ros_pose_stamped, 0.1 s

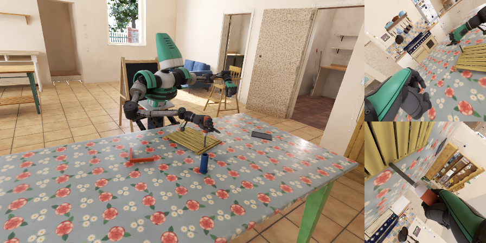R 711 -204 924, 94 -34 -9, 32 93 -17, 0, tips 33 78 95, 29 110 121, 5 34 71, -9 29 67, -21 28 66. L 551 241 1008, 22 -14 -96, -79 55 -26, 3, tips 18 -34 107, 18 -60 108, 6 -43 74, -10 -40 66, -21 -39 59. Base. Camera 1310 -1151 1424, -61 69 -38, 73 68 6
right_pose: {position: {x: 0.7107, y: -0.2036, z: 0.9236}, orientation: {x: 0.064, y: 0.735, z: -0.173, w: 0.653}}
right_gripper: {position: 0.0000}
right_thumb: {thumb_x: 0.0327, thumb_y: 0.0778, thumb_z: 0.0951}
right_index: {index_x: 0.0291, index_y: 0.1101, index_z: 0.1214}
right_middle: {middle_x: 0.0053, middle_y: 0.0342, middle_z: 0.0712}
right_ring: {ring_x: -0.0090, ring_y: 0.0289, ring_z: 0.0666}
right_little: {little_x: -0.0214, little_y: 0.0283, little_z: 0.0659}
left_pose: {position: {x: 0.5505, y: 0.2406, z: 1.0084}, orientation: {x: -0.459, y: 0.879, z: -0.116, w: 0.064}}
left_gripper: {position: 0.0031}
left_thumb: {thumb_x: 0.0177, thumb_y: -0.0336, thumb_z: 0.1067}
left_index: {index_x: 0.0184, index_y: -0.0603, index_z: 0.1076}
left_middle: {middle_x: 0.0063, middle_y: -0.0432, middle_z: 0.0740}
left_ring: {ring_x: -0.0100, ring_y: -0.0401, ring_z: 0.0662}
left_little: {little_x: -0.0212, little_y: -0.0391, little_z: 0.0593}
base: {forward: 0.0000, left: 0.0000, turn_left: 0.000}

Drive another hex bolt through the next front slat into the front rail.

right_pose: {position: {x: 0.7104, y: -0.2039, z: 0.9180}, orientation: {x: 0.063, y: 0.735, z: -0.175, w: 0.652}}
right_thumb: {thumb_x: 0.0329, thumb_y: 0.0811, thumb_z: 0.0926}
right_index: {index_x: 0.0284, index_y: 0.1099, index_z: 0.1219}
right_middle: {middle_x: 0.0058, middle_y: 0.0441, middle_z: 0.0551}
right_ring: {ring_x: -0.0106, ring_y: 0.0420, ring_z: 0.0506}
right_little: {little_x: -0.0230, little_y: 0.0403, little_z: 0.0469}
left_pose: {position: {x: 0.5514, y: 0.2404, z: 1.0083}, orientation: {x: -0.459, y: 0.879, z: -0.116, w: 0.064}}
left_gripper: {position: 0.0027}
left_thumb: {thumb_x: 0.0178, thumb_y: -0.0336, thumb_z: 0.1067}
left_index: {index_x: 0.0183, index_y: -0.0596, index_z: 0.1075}
left_middle: {middle_x: 0.0062, middle_y: -0.0436, middle_z: 0.0738}
left_ring: {ring_x: -0.0100, ring_y: -0.0401, ring_z: 0.0663}
left_little: {little_x: -0.0212, little_y: -0.0391, little_z: 0.0594}
base: {forward: 0.0000, left: -0.0002, turn_left: 0.000}
